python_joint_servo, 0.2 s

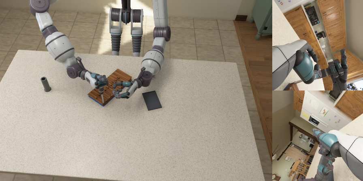R joints 86 37 -120 80 -123 -41 -67, 723 0 249, -22 98 2, 98 22 -3, 0, tips 85 117 98, 32 44 79, 7 42 72. L joints 25 11 -18 78 116 -31 0, 750 -2 181, 14 -97 18, -99 -13 8, 1, tips 24 -43 133, 27 -74 135, 8 -54 92. Torso joints 560. Base. Camera 1721 210 1376, -63 -4 -77, -8 100 1
right.servo_j([1.497, 0.639, -2.088, 1.392, -2.141, -0.720, -1.171])
right.gripper.move(0.000)
right.move_thumb(0.085, 0.117, 0.098)
right.move_index(0.032, 0.044, 0.079)
right.move_middle(0.007, 0.042, 0.072)
left.servo_j([0.429, 0.195, -0.307, 1.354, 2.024, -0.538, -0.004])
left.gripper.move(0.001)
left.move_thumb(0.024, -0.043, 0.133)
left.move_index(0.027, -0.074, 0.135)
left.move_middle(0.008, -0.054, 0.092)
torso.move(0.560)
base.move(0.000, 0.000, 0.000)

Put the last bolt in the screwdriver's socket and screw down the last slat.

right.servo_j([1.498, 0.640, -2.088, 1.396, -2.140, -0.715, -1.171])
right.move_thumb(0.083, 0.118, 0.098)
right.move_index(0.032, 0.046, 0.076)
right.move_middle(0.007, 0.047, 0.069)
left.move_thumb(0.025, -0.043, 0.134)
left.move_index(0.027, -0.073, 0.135)
